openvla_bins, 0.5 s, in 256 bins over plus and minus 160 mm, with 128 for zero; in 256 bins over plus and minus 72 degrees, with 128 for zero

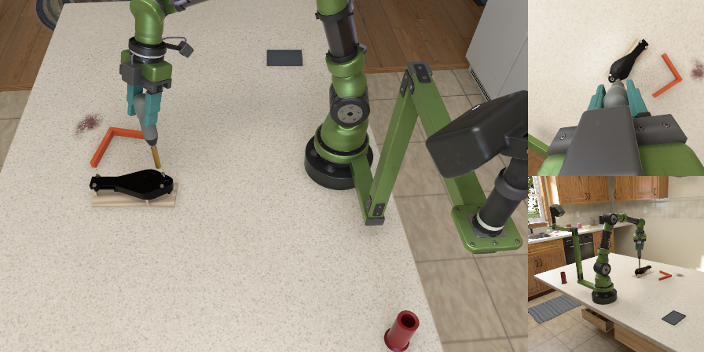R -249 -127 941, -21 81 55, -79 -47 39, 38. Camera 891, 0 -64 -77

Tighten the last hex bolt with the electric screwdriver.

133 134 132 128 128 128 78
